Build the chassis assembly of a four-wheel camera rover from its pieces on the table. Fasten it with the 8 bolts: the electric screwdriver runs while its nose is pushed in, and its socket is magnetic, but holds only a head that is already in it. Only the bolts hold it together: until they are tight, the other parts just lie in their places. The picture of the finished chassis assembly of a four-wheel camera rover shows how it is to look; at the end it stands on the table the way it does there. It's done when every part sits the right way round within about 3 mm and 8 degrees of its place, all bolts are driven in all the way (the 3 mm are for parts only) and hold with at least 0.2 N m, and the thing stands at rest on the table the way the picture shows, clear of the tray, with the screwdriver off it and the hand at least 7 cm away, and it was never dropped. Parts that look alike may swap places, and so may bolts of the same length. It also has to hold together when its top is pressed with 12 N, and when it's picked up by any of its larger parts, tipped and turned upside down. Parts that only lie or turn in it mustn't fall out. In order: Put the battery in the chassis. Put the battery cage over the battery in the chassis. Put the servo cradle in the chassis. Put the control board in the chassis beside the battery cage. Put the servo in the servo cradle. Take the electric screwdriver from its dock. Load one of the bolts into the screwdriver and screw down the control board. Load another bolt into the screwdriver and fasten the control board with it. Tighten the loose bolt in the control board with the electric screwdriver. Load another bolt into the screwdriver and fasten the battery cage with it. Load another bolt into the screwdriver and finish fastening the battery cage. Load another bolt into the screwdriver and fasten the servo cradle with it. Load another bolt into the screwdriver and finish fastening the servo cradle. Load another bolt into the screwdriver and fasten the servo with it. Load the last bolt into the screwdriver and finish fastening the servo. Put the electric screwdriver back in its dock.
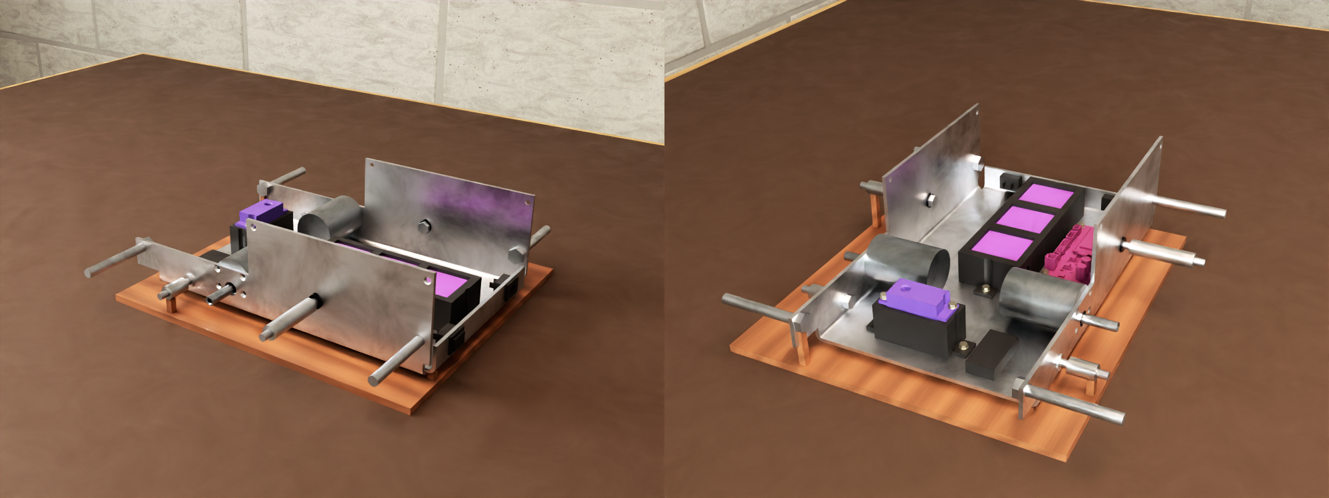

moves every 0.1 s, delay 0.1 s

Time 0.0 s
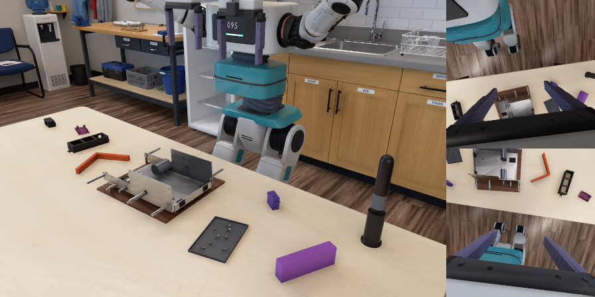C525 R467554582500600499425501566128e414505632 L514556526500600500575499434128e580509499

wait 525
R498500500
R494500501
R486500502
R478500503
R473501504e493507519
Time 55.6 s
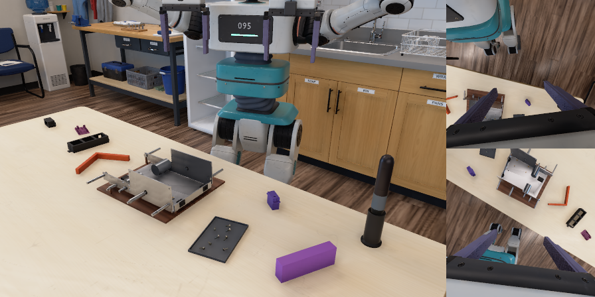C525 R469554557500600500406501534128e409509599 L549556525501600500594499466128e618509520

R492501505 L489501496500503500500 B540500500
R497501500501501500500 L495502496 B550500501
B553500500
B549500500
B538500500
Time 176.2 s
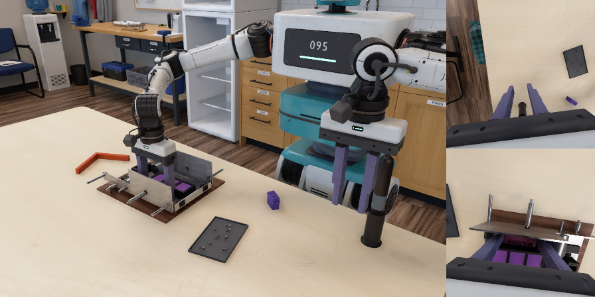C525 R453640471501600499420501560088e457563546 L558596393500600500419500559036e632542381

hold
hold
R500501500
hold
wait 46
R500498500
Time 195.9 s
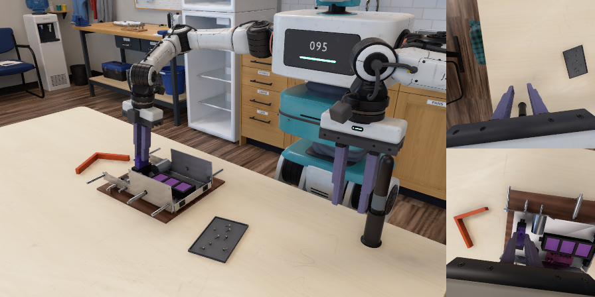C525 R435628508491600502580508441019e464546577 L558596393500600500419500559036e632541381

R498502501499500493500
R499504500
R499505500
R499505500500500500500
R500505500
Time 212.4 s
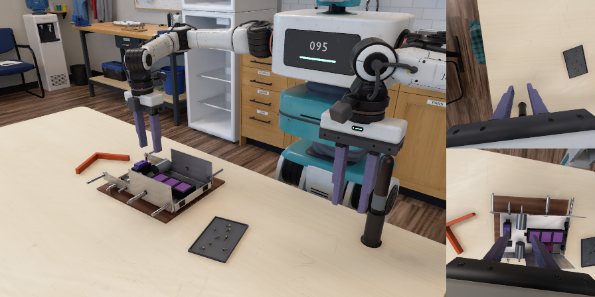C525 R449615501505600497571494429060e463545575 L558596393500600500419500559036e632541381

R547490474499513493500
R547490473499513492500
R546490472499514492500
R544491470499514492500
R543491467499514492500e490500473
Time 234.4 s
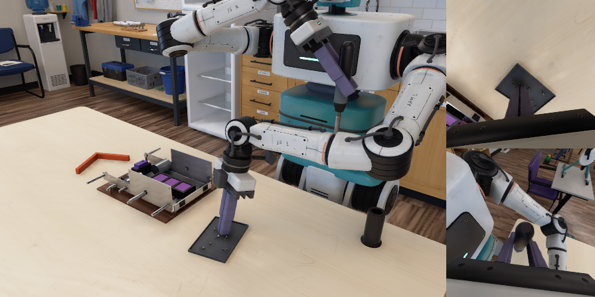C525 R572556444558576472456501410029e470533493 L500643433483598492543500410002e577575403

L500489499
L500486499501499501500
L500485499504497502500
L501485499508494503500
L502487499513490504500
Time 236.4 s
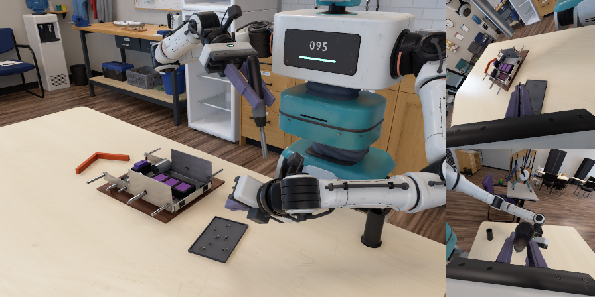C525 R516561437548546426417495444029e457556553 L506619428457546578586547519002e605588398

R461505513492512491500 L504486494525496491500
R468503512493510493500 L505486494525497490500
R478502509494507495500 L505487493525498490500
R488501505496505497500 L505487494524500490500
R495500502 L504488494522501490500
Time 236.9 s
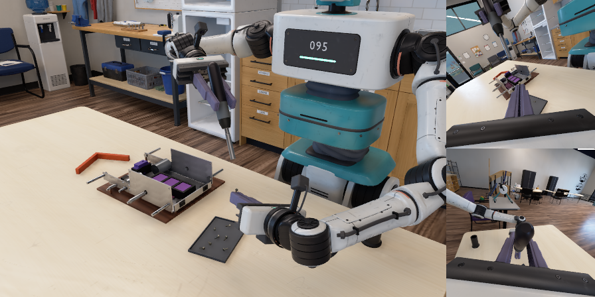C525 R501563443539531413409500459029e464553575 L508611425459513590591516539002e599590401

R498499501 L503490495518501492500
R500499500500500499500 L502493497512501495500
L501495498507500497500
hold
hold
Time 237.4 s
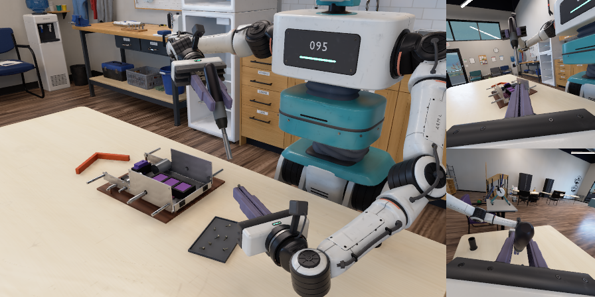C525 R500563443539530413409501460029e464552576 L509607423461498592592499539002e595590403

L500500500
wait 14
R500500500 L500500500500501500500
R500503499501499501500 L500502501498502498500
R501508496503497502500 L500504504494502497500
R502515493505495503500 L499508506489504495500
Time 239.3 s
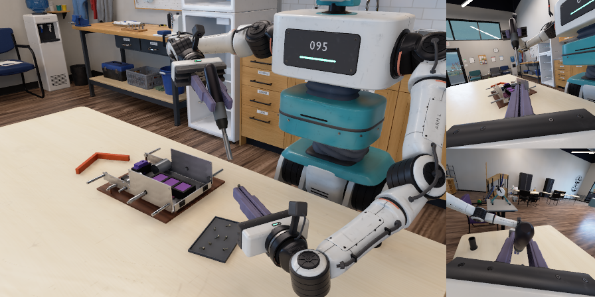C525 R500564442540532414409500458029e463554574 L509608423462501593593499538002e594589403

R504521491508493504500 L498513507484506492500e497487490
R503524490509492505500 L497516508480508489500
R502525491508492505500 L496518508477509488500
R502519493506494503500e495505479 L496517508476509488500
R502512496504496502500 L497514507477508489500
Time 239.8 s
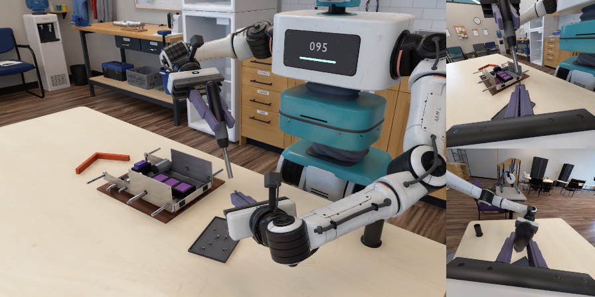C525 R502577437548548426416501445029e459561560 L508617427481543588596492525002e588579399

R501505498 L498508505482506491500
R500501500501500501500 L498502504487504494500
L498497504493502497500
L497493504497501499500
L498494503
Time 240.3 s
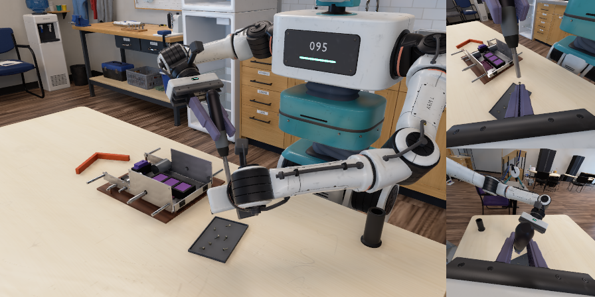C525 R502579437548550428417500444029e459561558 L507617430492562578597487521002e583573398

L499495502
hold
L500498500
hold
L500499500
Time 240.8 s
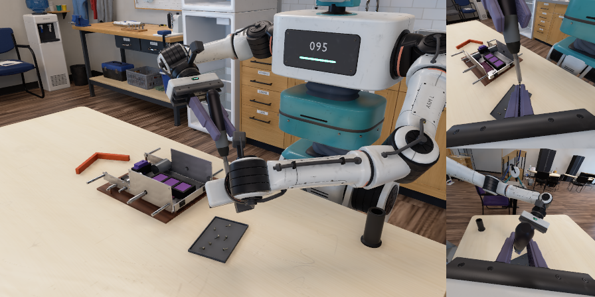C525 R502579437548550428417500444029e459561558 L506616430492562578597487521002e583573398

hold
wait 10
L500499500500501499500
L500498499
L501498500500501500500
L502498500499502500500
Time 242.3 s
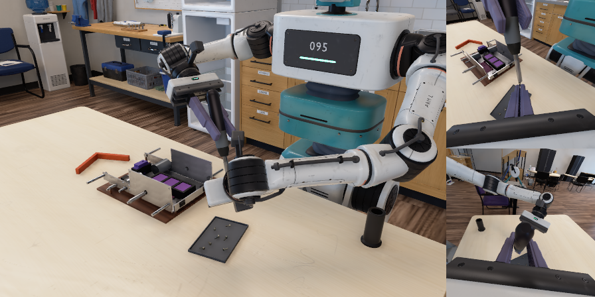C525 R502579437548550428417500444029e459561558 L506615430493562578597486520002e582572398

L501498500
L500498500500502499500
L500498500
L500497501
L500497501
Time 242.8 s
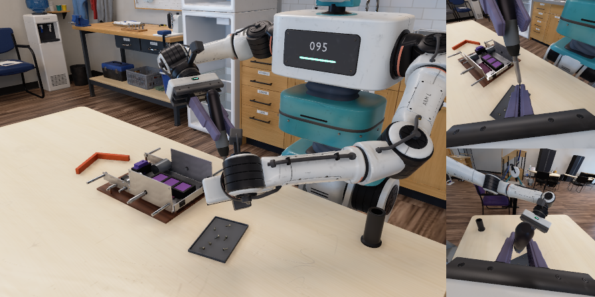C525 R502579437548550428417500444029e459561558 L506614430496563578597485517002e581571399

hold
hold
L500500500
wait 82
L500500500500500500514
L500500500500500500508
hold
hold
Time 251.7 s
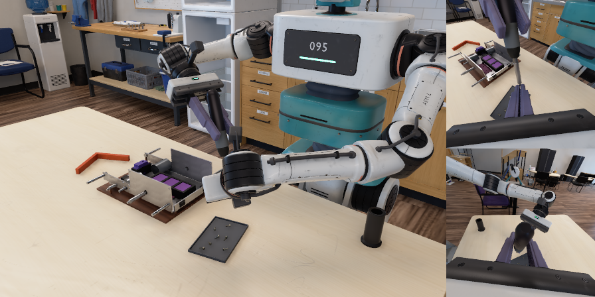C525 R502579437548550428417500444029e459561558 L506613430496563578597485517009e581571399

hold
L500500498
L501501496
R497500503501500500500 L501501494
R492500507502500501500 L502502492
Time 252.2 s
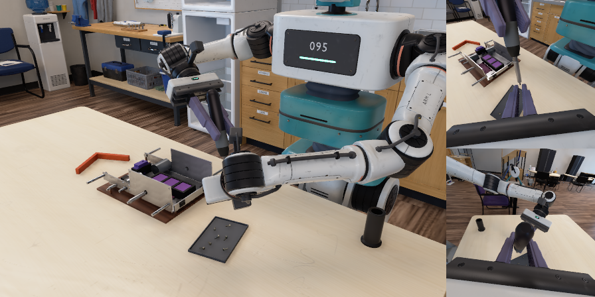C525 R501579437548551429417501444029e459560559 L507614428496563578597486517009e580571399

R482500513504501503500 L501501492
R473501520506502504500 L501501493
R466502527508502505500 L501500496
R462504531510502505500
R461504532510503506500
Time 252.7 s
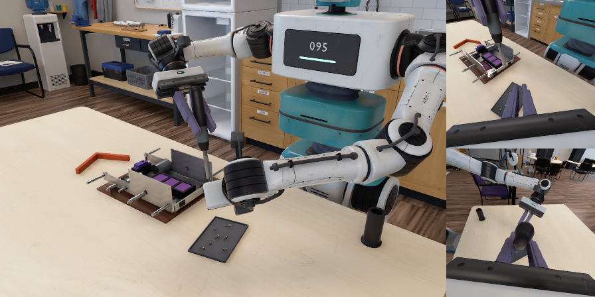C525 R487580449542563434415501447029e460555567 L507614426496563578597486517009e580570399

R461503531510503506500
R464504527509503505500
R468507523507502504500
R477513517505501504500
R486519512504501503500
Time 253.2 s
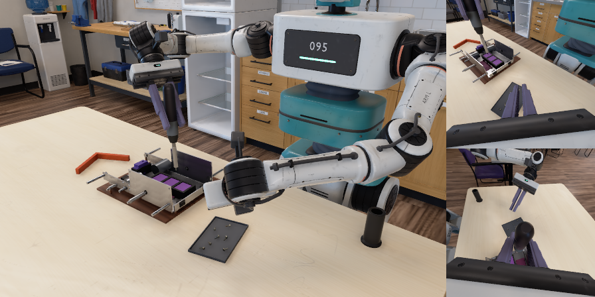C525 R468585463533575443413501451029e462550573 L507614426496563578597486517009e580570399

R493527507
R496532503
R499531501
R500526501
R500517501
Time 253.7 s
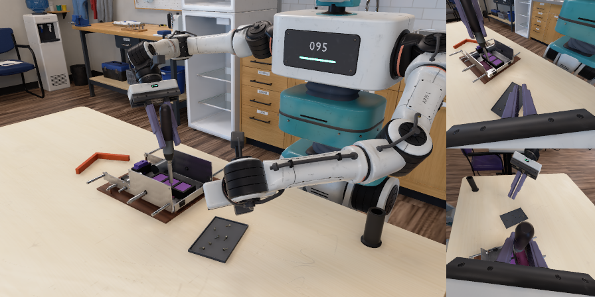C525 R467600464532576444413501451029e464552575 L507614426496563578597485517009e580570399

R500509501
R500504501
hold
hold
hold
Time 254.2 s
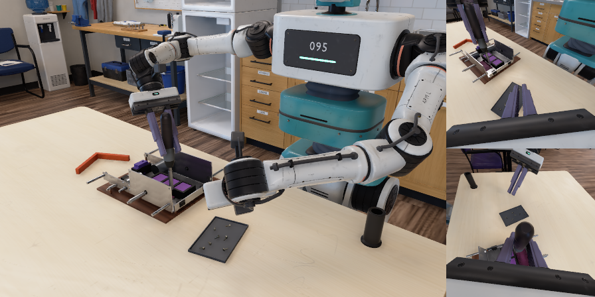C525 R467603464532576444413501451029e464553576 L507614426496563578597485517009e580570399

hold
hold
hold
hold
hold
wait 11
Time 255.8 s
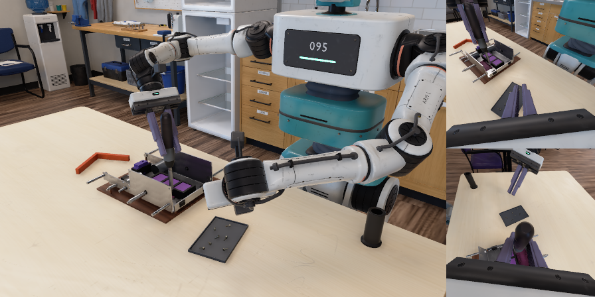C525 R467603464532576444413501451029e464553576 L507614426496563578597485517009e580570399

hold
hold
hold
hold
hold
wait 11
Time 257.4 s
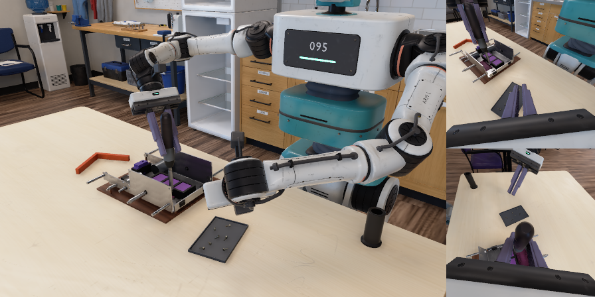C525 R467603464532576444413501451029e464553576 L507614426496563578597485517009e580570399

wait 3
R501499500
R501500500
R501502500
R501505500
R501507500
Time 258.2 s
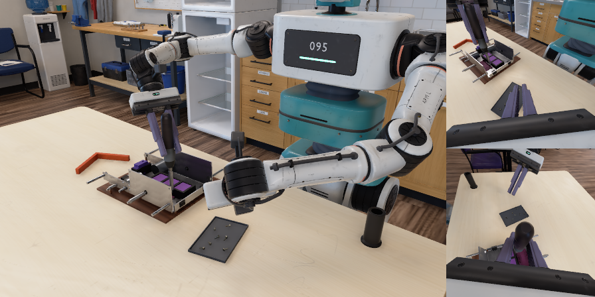C525 R467604464532576444413501451029e464553576 L507614426496563578597485517009e580570399

R500506500
R500504500
R500503501
R500502501
R500502500
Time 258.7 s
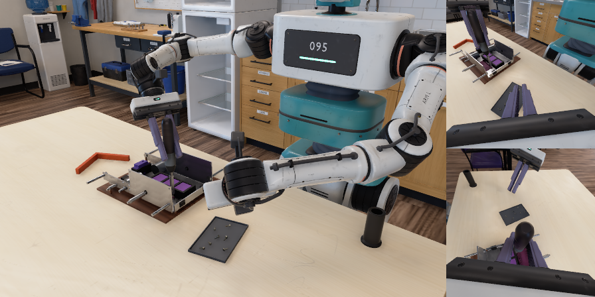C525 R467607464532576444413501451029e464554576 L507614426496563578597485517009e580570399

Re499497500
hold
R500499501
hold
hold
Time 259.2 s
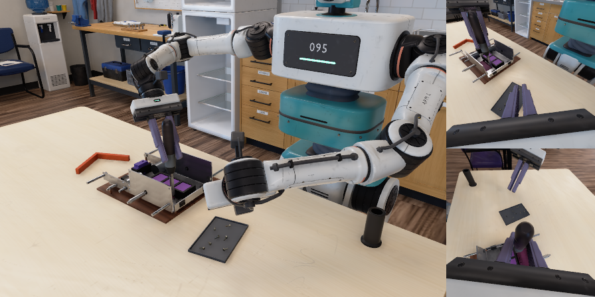C525 R467607464532576444413501451029e464553576 L507614426496563578597486517009e580570398

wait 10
R500499500
hold
hold
hold
hold
hold
hold
R500500500
R500502500
hold
R500501500
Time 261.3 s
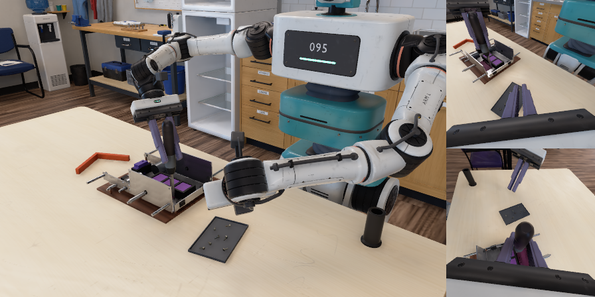C525 R467608464532576444413501451029e464553576 L507614426496563578597486517009e580570398

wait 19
R499499500
hold
R499500500
hold
hold
R500501500
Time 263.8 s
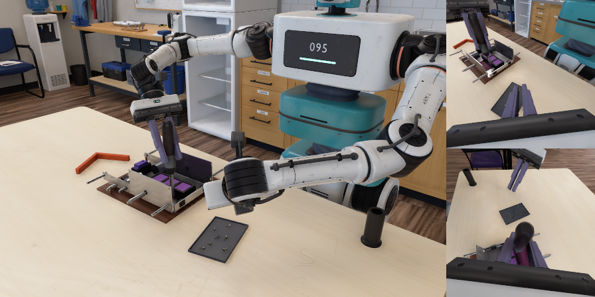C525 R467608465532576444413501451029e464553576 L507614426496563578597486517009e580570398

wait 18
R500500500
R499499500
hold
R500500499
hold
R500501500
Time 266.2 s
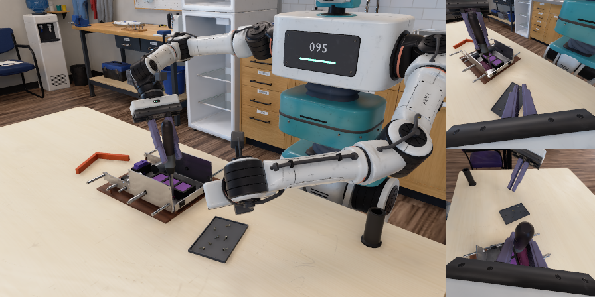C525 R467608464532576444413501451029e464553576 L507614426496563578597486517009e580570398

hold
R500500500
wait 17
R500502500
R501504500
R501506501
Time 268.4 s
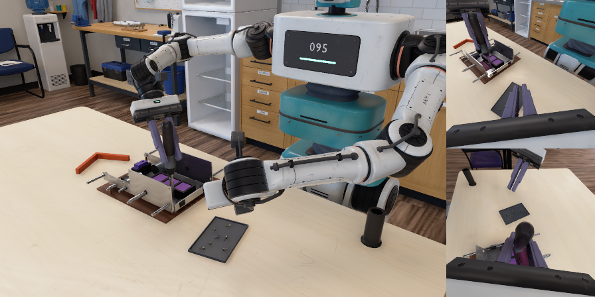C525 R467609464532576444413501452029e464553576 L507614426496563578597486517009e580570398

R501506501
R500506500
hold
hold
hold
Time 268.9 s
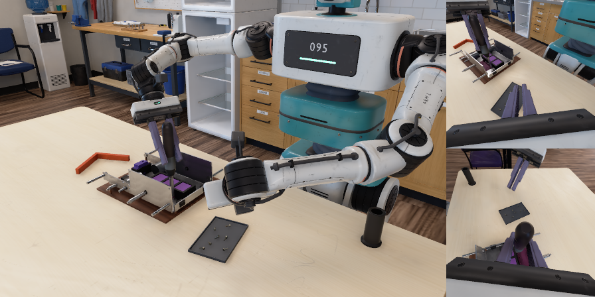C525 R467609464532576444413501452029e464553576 L507614426496563578597486517009e580570398

hold
hold
hold
hold
hold
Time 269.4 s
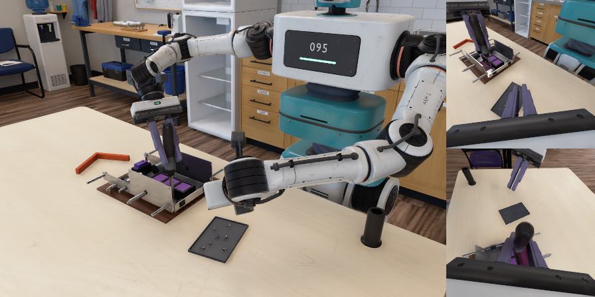C525 R467609464532576444413501452029e464553576 L507614426496563578597486517009e580570398

hold
R501503500
R501501500
R501497500
R500493500
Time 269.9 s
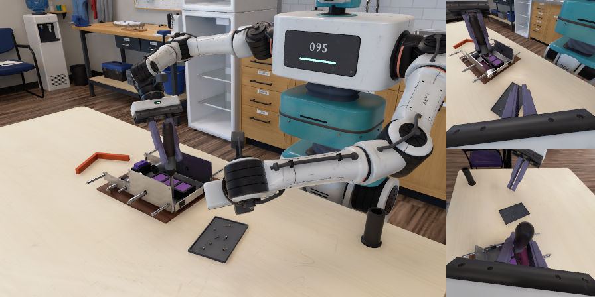C525 R467609464532576444413501451029e464553576 L507614426496563578597486517009e580570398

R500487500
R500481500
R500488500
hold
R500499500
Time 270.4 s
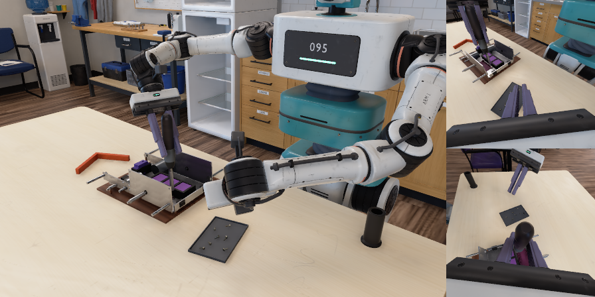C525 R467604464532576444413501451029e464552576 L507614426496563578597485517009e580570398

hold
hold
hold
hold
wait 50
R500497500 L500501501499501501500
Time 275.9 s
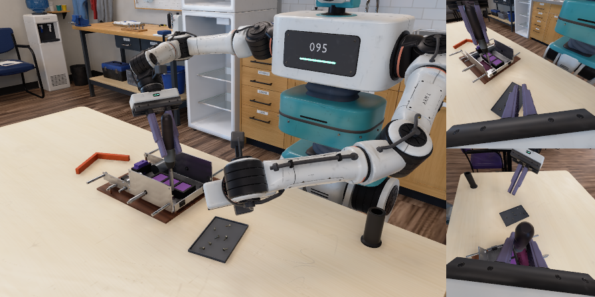C525 R467604464532576444413501451029e464552576 L507614426496563578597485517009e580570398

R500492501 L500502502498502503500e503498498
R500483501 L499504503496505507500
R500475501 L499505503493508511500
R500470500 L498508505490511514500
R500468499 L497508506488514517500
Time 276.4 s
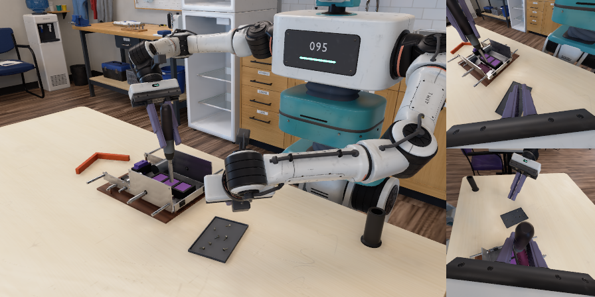C525 R467592465532577444413501452029e464550576 L506617428494571570600506503009e583571397

R500472499 L498508507488515517500
R499480499 L498508507488516517500
R500489499 L498509506487517516500
L497508506487518515500
R500499500 L497508507487518514500
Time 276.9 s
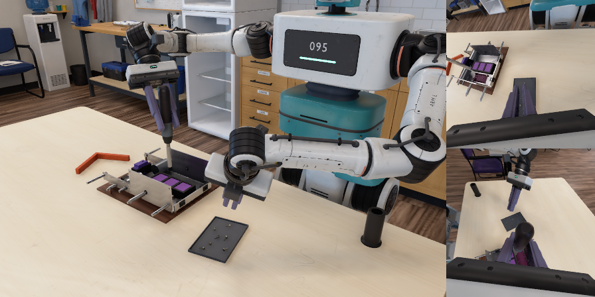C525 R467585464532576444413501452029e463549574 L504621430490583555591530471009e585572396

L498508507486518514500
L498508507486519513500e500496498
L497508507486520511500
L496508506486520510500
L497508506486520510500
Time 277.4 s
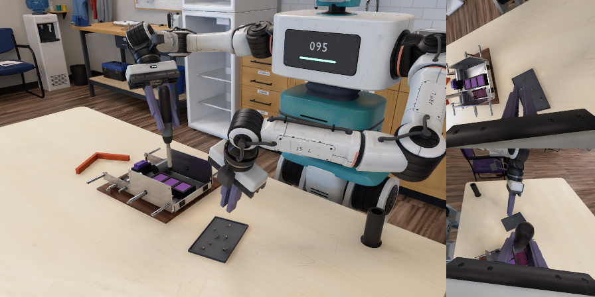C525 R467585464532576444413501451029e463549574 L502626434487592536564536432009e585571396

L498508507486520509500
L498508507486521508500
L497507506486521507500
L497507506485521506500
L498507506485521505500
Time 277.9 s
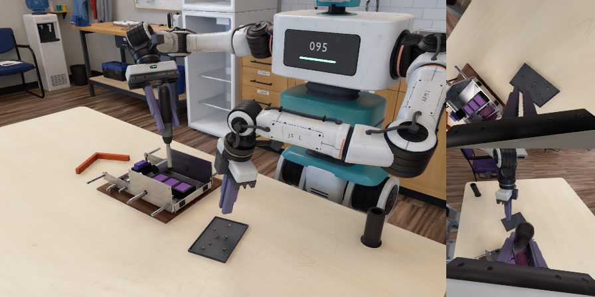C525 R467585464532576444413501451029e463549574 L500630438483598514523518404009e581569398

L498508505486520504500
L498510504488518502500
L499513504491514501500
L500515503494508501500e496500503
L500516501497504501500
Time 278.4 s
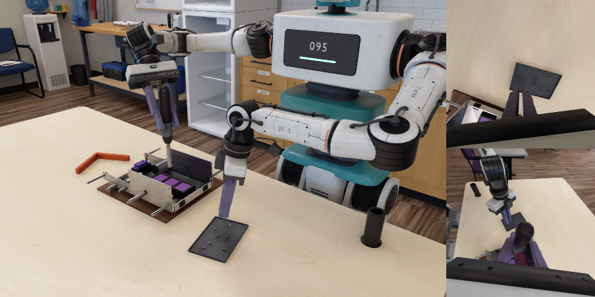C525 R467585464532576444413501451029e463549574 L499636440481598501498501400009e576568400

L500514500
L500511501
L499505501
hold
hold
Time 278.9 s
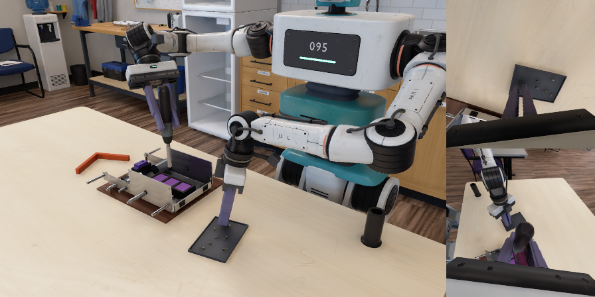C525 R467585464532576444413501451029e463549574 L499640440481598501496500400009e576570401

L501500500
hold
hold
L500500500
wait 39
L500502499
L500503499499499500500
L500504499499498500500
L499505500
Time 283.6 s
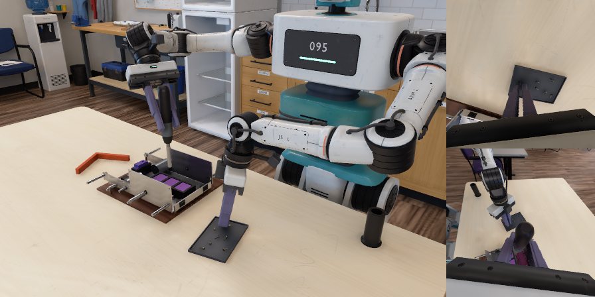C525 R467585464532576444413501451029e463549574 L499642440481598500498499400009e576570401

L499505500
L500504500
hold
L500501499
L500500500500500500491
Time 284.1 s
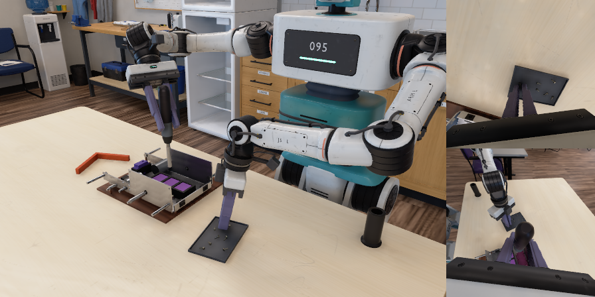C525 R467585464532576444413501451029e463549574 L499643440481598500498499400009e576571402

L500500500
hold
hold
hold
hold
hold
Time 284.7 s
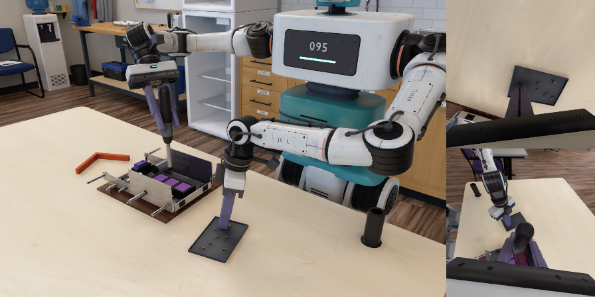C525 R467585464532576444413501451029e463549574 L499643440481598500498499400002e576571402

hold
hold
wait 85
L500498500
L500496500
L500491500
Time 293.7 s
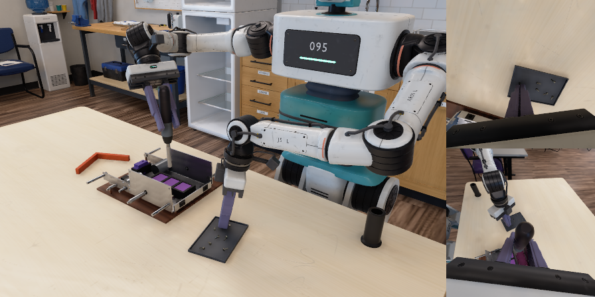C525 R467585464532576444413501451029e463549574 L499643440481598500498499400002e576571402

L500487499501499500500
L501485498503496499500
L502484498506492499500
L502487497509487498500
L502490496513482496500
